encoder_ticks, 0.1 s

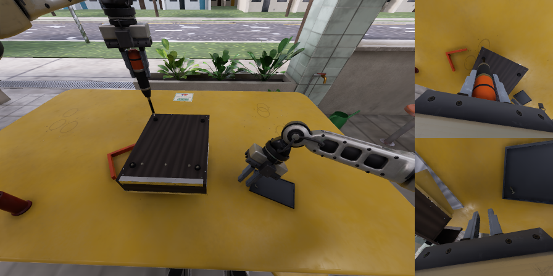R joints 55 55 -72 114 -86 70 66, 345 -124 66, -17 49 -86, -31 -85 -43, 20. L joints 112 22 -103 47 -72 101 -146, 579 213 323, 1 0 -100, 16 -99 0, 34. Torso joints 373. Base. Head 0 45. Camera 121 0 488, 71 0 -71, 0 -100 0
2671,2674,1232,3346,1065,2840,2805,20,3326,2295,881,2584,1226,3198,390,34,373,0,0,2048,2048,2561

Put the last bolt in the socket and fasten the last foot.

2700,2672,1197,3352,1040,2853,2924,20,3328,2295,882,2583,1226,3200,390,24,372,0,0,2048,2050,2561
